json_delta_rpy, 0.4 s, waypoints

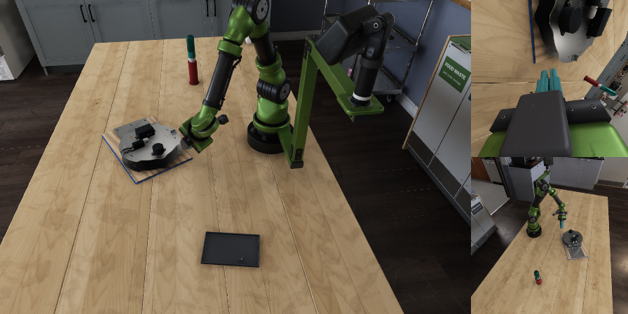R 289 97 90, 24 -60 -76, 57 -55 61, 6. Camera 250 957 765, -9 -75 -65, -99 13 0

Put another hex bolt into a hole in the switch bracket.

{"arm": {"position": {"x": -4.4, "y": 0.7, "z": 0.5}, "rotation": {"roll": 2.4, "pitch": 11.5, "yaw": 8.4}, "grip": 0.00}}
